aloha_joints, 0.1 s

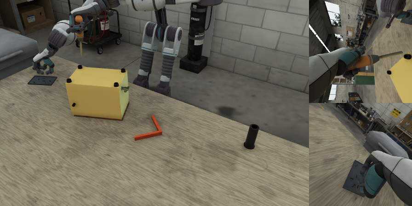R joints 41 36 -32 97 6 -103 92, 687 -380 54, 0 1 -100, 35 -94 -1, 2, tips 24 41 133, 27 74 135, 8 54 93. L joints 108 41 -96 115 27 -53 24, 774 19 394, 71 22 -67, -44 88 -18, 0, tips 83 -118 98, 31 -45 96, 8 -44 82. Torso joints 523. Base. Camera 1609 871 856, -71 -39 -58, -48 88 0
[1.884, 0.707, -1.678, 2.008, 0.466, -0.926, 0.424, 0.00, 0.083, -0.118, 0.098, 0.031, -0.045, 0.096, 0.008, -0.044, 0.082, 0.722, 0.633, -0.550, 1.701, 0.103, -1.805, 1.607, 0.02, 0.024, 0.041, 0.133, 0.027, 0.074, 0.135, 0.008, 0.054, 0.093, 0.523, 0.000, 0.000, 0.000]

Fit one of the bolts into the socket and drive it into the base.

[1.917, 0.652, -1.699, 1.922, 0.636, -0.748, 0.316, 0.00, 0.084, -0.118, 0.099, 0.031, -0.045, 0.088, 0.008, -0.048, 0.074, 0.721, 0.634, -0.549, 1.702, 0.103, -1.805, 1.607, 0.02, 0.024, 0.041, 0.133, 0.026, 0.074, 0.135, 0.008, 0.054, 0.093, 0.523, 0.000, 0.000, 0.000]
